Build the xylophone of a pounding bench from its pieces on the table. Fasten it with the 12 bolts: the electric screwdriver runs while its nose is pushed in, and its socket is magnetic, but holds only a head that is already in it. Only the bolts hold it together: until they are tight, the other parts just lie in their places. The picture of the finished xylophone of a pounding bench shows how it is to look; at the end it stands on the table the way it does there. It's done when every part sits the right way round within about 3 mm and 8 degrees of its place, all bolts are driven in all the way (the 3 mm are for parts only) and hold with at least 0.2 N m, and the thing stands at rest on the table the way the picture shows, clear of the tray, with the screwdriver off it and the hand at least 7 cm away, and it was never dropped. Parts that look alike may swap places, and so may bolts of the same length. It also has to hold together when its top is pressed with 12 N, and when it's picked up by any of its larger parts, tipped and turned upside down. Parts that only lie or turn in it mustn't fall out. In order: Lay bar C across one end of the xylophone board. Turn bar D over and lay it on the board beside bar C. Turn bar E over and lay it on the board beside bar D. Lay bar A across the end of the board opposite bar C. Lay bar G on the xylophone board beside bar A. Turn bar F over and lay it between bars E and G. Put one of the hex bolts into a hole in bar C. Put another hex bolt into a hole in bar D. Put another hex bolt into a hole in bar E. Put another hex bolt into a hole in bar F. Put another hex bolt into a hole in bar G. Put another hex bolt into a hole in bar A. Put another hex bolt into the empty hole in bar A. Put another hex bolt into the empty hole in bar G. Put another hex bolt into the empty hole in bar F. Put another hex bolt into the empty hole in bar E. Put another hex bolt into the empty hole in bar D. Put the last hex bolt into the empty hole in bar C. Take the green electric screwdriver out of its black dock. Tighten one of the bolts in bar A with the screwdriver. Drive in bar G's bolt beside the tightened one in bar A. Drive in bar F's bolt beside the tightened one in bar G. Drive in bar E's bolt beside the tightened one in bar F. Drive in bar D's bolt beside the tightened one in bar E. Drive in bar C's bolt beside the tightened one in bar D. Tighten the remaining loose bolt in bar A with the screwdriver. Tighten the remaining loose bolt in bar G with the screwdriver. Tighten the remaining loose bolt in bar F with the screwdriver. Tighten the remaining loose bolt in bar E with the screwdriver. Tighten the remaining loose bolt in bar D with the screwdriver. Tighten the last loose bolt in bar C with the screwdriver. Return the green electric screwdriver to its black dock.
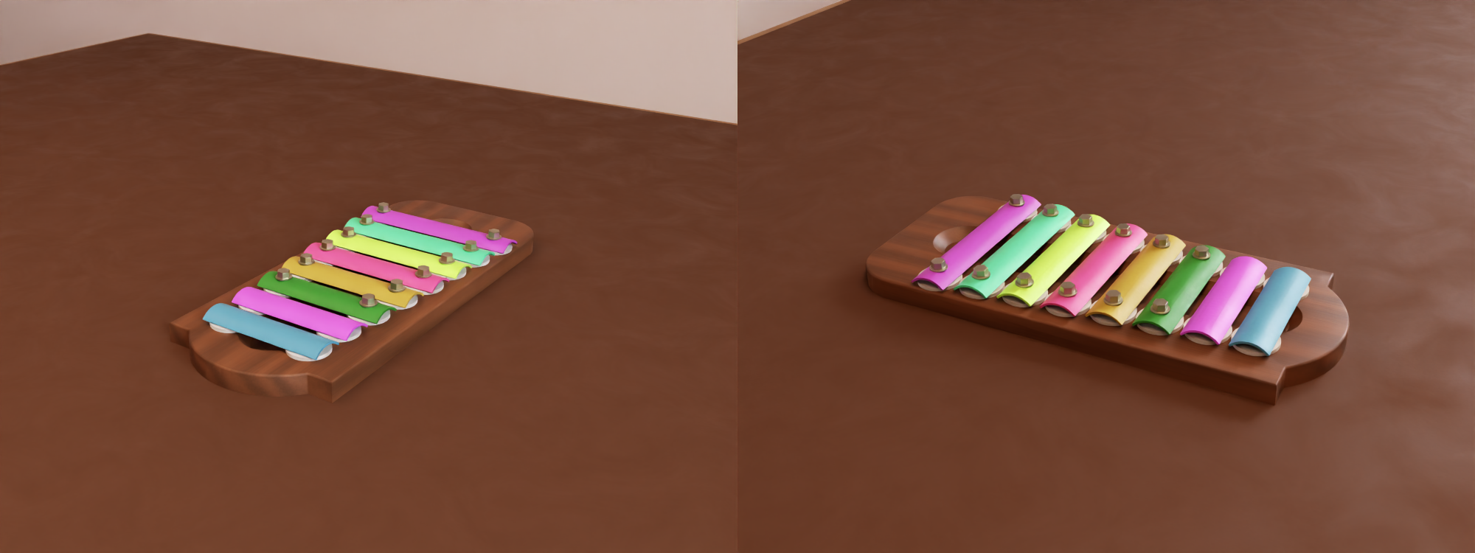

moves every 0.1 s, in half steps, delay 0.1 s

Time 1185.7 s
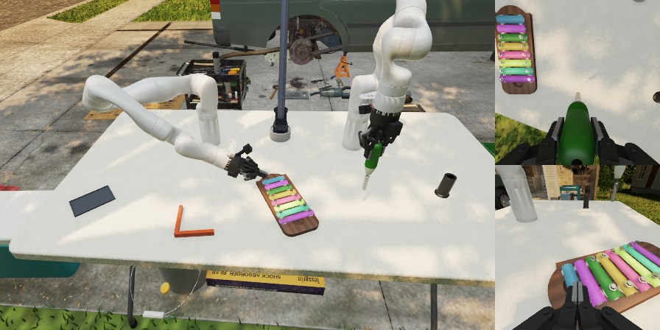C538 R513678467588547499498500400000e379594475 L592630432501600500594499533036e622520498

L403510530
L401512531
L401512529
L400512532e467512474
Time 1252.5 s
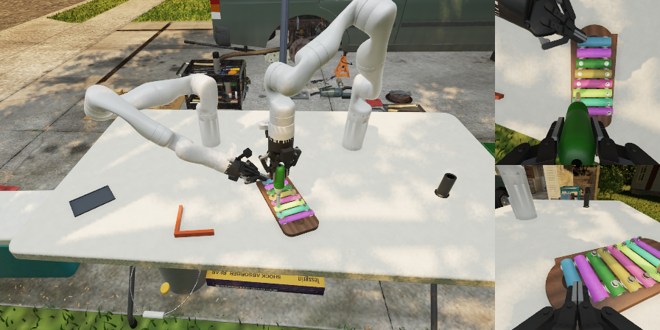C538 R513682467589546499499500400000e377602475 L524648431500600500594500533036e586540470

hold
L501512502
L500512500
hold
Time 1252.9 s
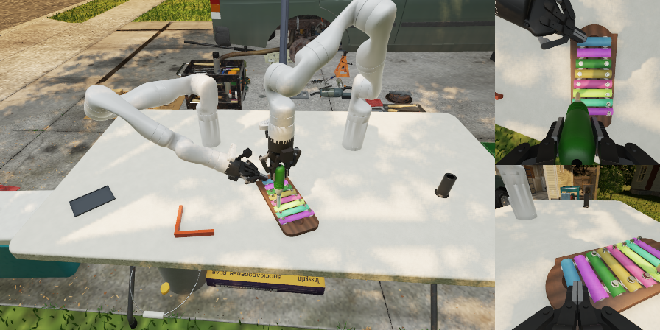C538 R513682467589546499499500400000e377602475 L524648431500600500594500533036e586540470

L500514500
hold
hold
L501514502
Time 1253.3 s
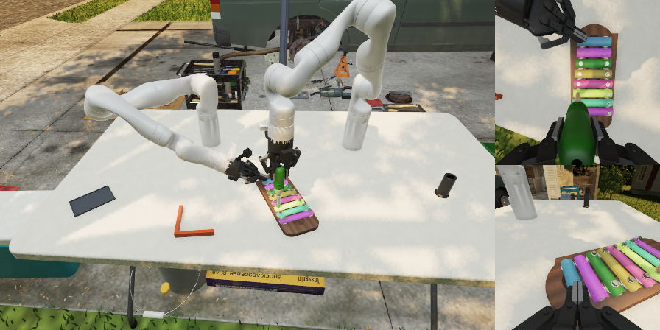C538 R513682467589546499499500400000e377602475 L523649431501600500594499533036e585541470

hold
hold
hold
hold
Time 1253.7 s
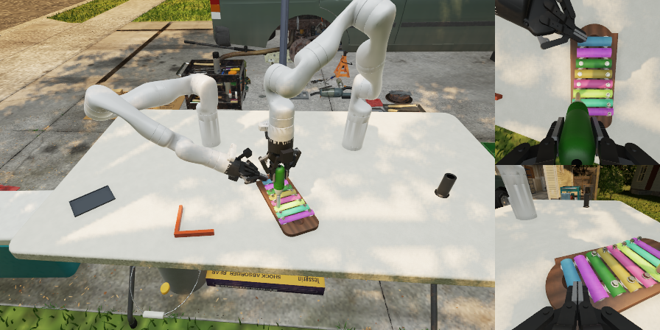C538 R513682467589546499499500400000e377602475 L524649431500600500594500533036e585541470

hold
hold
L501512502
hold
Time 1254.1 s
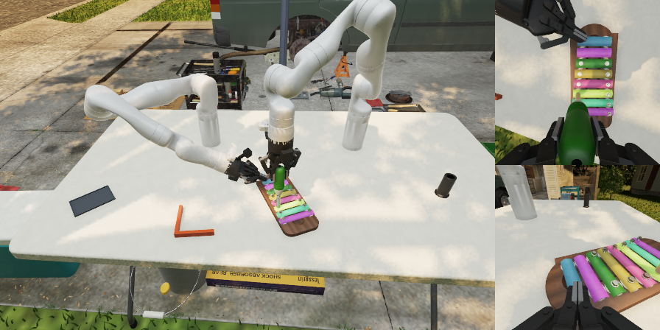C538 R513682467589546499499500400000e377602475 L524649431500600500594500533036e585541470

hold
hold
hold
hold
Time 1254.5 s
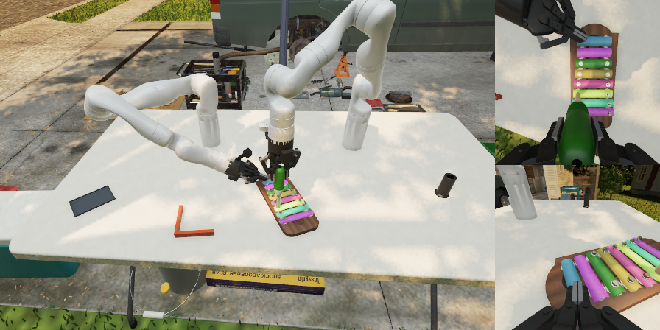C538 R513682467589546499499500400000e377602475 L524650431500600500594500533036e585541470

hold
hold
hold
hold
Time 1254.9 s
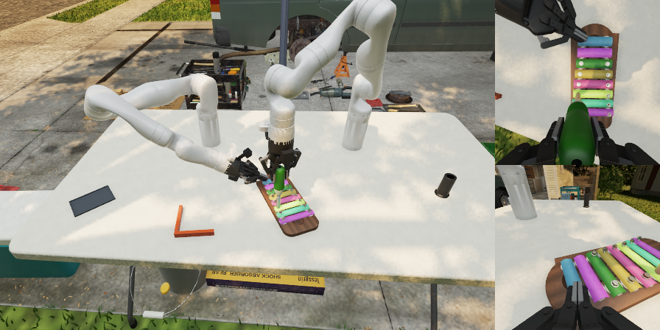C538 R513682467589546499499500400000e377602475 L524650431500600500594500534036e586540470

L500510500
hold
hold
hold
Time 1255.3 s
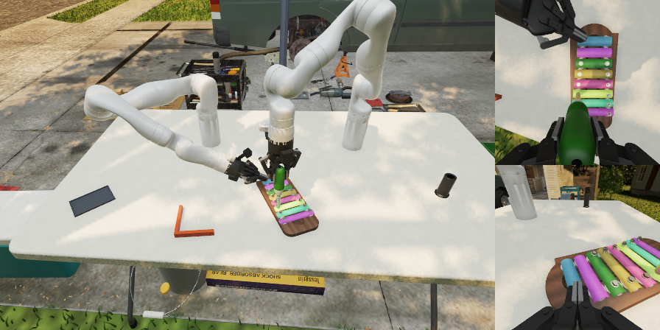C538 R513682467589546499499500400000e377602475 L524650431500600500594500533036e585541469

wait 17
L501504502
L501494502
L501486502
L500482500
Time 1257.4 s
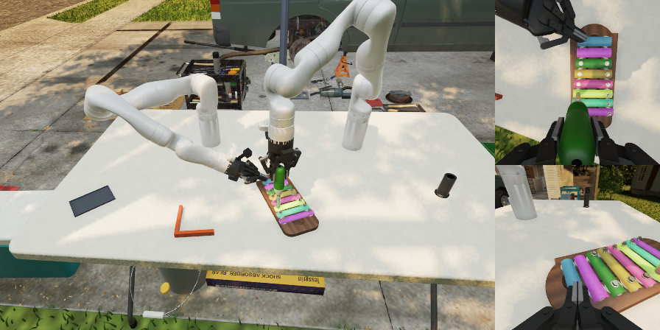C538 R513682467589546499499500400000e377602475 L524649431500600500594500533036e586540470

L502476495
L502476486
L504488480
L503494479
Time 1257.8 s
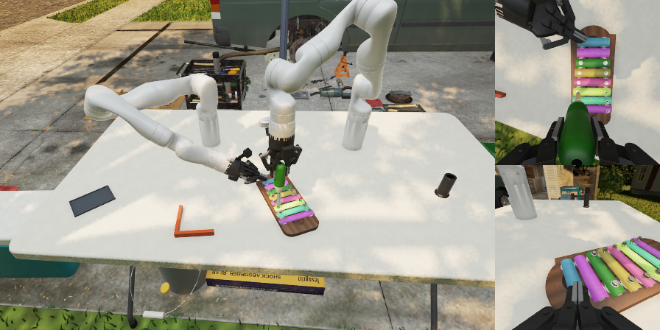C538 R513682467589546499499500400000e377602475 L524646430500600500594500533036e586540470

L503496483
hold
hold
hold
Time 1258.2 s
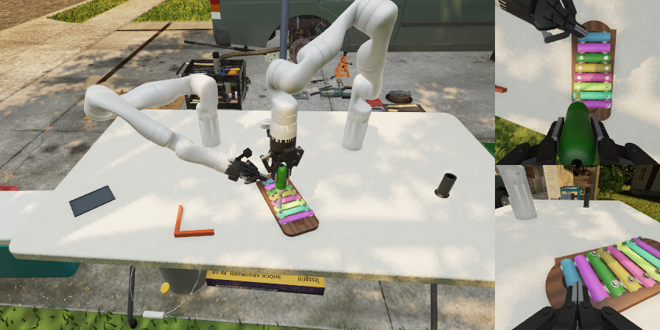C538 R513682467589546499499500400000e377602475 L525645427500600500594500533036e586541469

hold
hold
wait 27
L500498496
L502500490e505506488
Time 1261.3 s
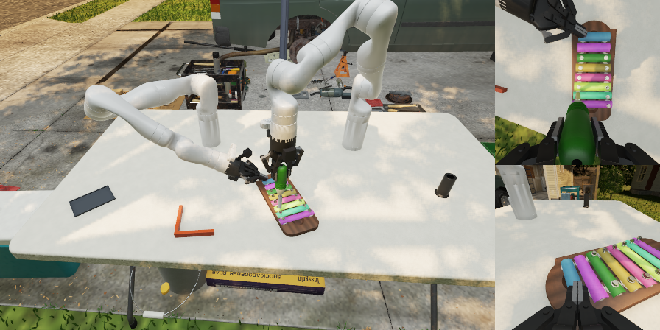C538 R513682467589546499499500400000e377602475 L525645427500600500594500533036e586541469

L504502485
L503504487
L501504493
L501504497
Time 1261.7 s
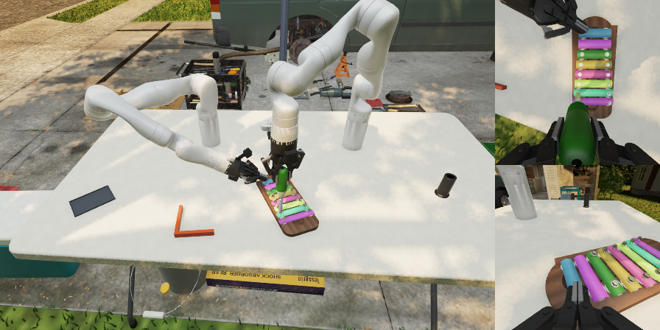C538 R513682467589546499499500400000e377602475 L525645424500600500594500533036e587542467

L500502500
L500502500
L500502500
L500502500
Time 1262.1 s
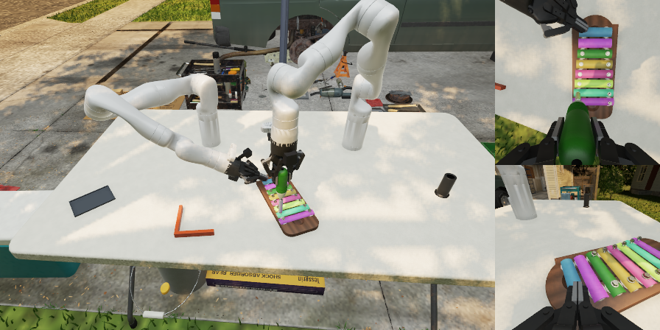C538 R513682467589546499499500400000e377602475 L525646424500600500594500533036e587543466

L500502500
hold
L501504502
hold
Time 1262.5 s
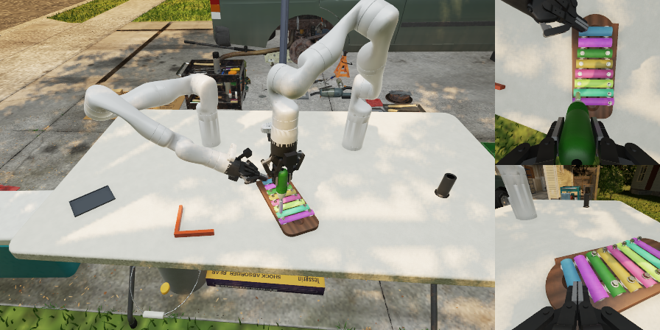C538 R513682467589546499499500400000e377602475 L525646424500600500594500533036e586543466

L502506499
hold
L502508499
L500508500
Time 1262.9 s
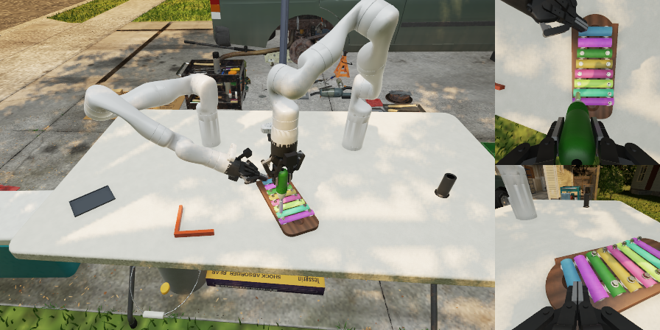C538 R513682467589546499499500400000e377602475 L525647424500600500594500533036e587543466

L500510500
hold
hold
hold
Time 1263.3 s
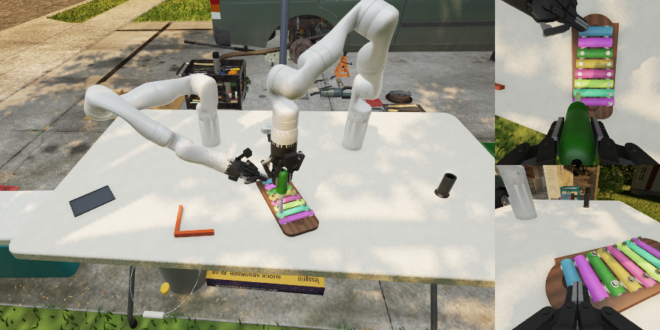C538 R513682467589546499499500400000e377602475 L525647424500600500594500533036e586543466

hold
hold
hold
hold
